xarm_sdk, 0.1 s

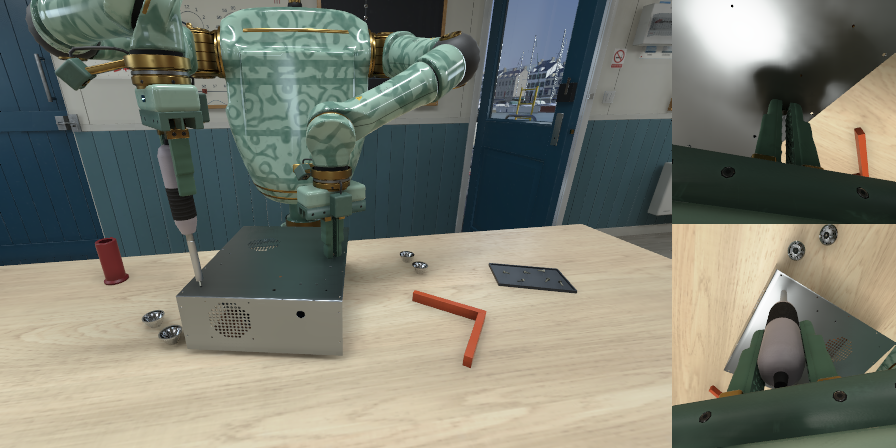R 536 -181 270, -3 -1 -100, -85 -52 3, 31. L 461 32 118, 0 0 -100, -32 95 0, 6. Base. Camera 981 -32 364, -93 13 -35, 14 99 -1
right.set_servo_cartesian([536.5, -181.1, 269.5, 178.4, 0.6, -58.7])
right.set_gripper_position(238)
left.set_servo_cartesian([460.6, 32.3, 117.6, -179.8, 0.2, -161.1])
left.set_gripper_position(47)
base.move(0.0, 0.0, 0.0)

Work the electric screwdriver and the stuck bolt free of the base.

right.set_servo_cartesian([537.2, -181.0, 270.2, 178.4, 0.6, -58.7])
right.set_gripper_position(0)
left.set_servo_cartesian([459.1, 32.8, 110.1, -179.8, 0.0, -161.1])
left.set_gripper_position(25)
